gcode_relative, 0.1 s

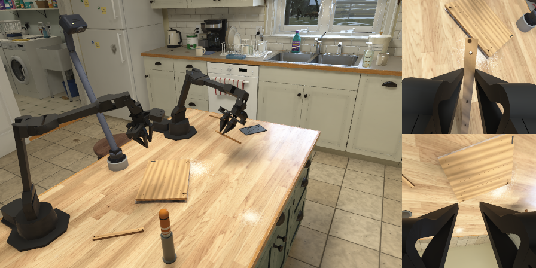R 334 -105 266, 13 25 -96, -28 94 20, 32. L 468 270 178, -31 -53 -79, -95 24 20, 14. Camera 1051 -849 784, -48 76 -44, 86 51 -5

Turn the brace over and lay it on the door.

T1 G91 G1 X2.1 Y6.9 Z1.8 A1.9 B-2.1 C2.1 S32.0
T2 G91 G1 X-0.4 Y-9.6 Z19.9 A-5.2 B3.8 C0.9 S10.3
